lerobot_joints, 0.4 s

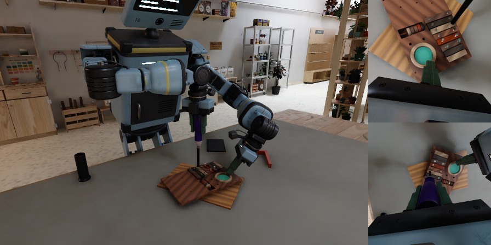R joints 105 14 -89 99 -94 89 -31, 425 4 195, -2 2 -100, 90 45 -1, 34. L joints 78 12 -63 50 86 -89 -101, 533 72 44, -34 -41 -84, -76 64 -1, 0. Torso joints 457. Base. Camera 1022 -445 472, -80 51 -31, 55 83 -3
{"right_j1.pos": 105.1, "right_j2.pos": 14.0, "right_j3.pos": -89.4, "right_j4.pos": 99.5, "right_j5.pos": -94.1, "right_j6.pos": 89.2, "right_j7.pos": -31.0, "right_grip.pos": 31, "left_j1.pos": 78.4, "left_j2.pos": 12.3, "left_j3.pos": -62.5, "left_j4.pos": 49.6, "left_j5.pos": 86.2, "left_j6.pos": -88.5, "left_j7.pos": -100.8, "left_grip.pos": 0, "t1.pos": 456.7, "forward.pos": 0.0, "left.pos": 0.0, "turn_left.pos": 0.0}

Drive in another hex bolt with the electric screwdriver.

{"right_j1.pos": 104.8, "right_j2.pos": 14.1, "right_j3.pos": -89.6, "right_j4.pos": 99.4, "right_j5.pos": -94.5, "right_j6.pos": 88.9, "right_j7.pos": -31.1, "right_grip.pos": 18, "left_j1.pos": 78.2, "left_j2.pos": 12.0, "left_j3.pos": -63.0, "left_j4.pos": 48.8, "left_j5.pos": 85.7, "left_j6.pos": -88.3, "left_j7.pos": -101.0, "left_grip.pos": 0, "t1.pos": 455.9, "forward.pos": -0.1, "left.pos": -0.1, "turn_left.pos": 0.0}
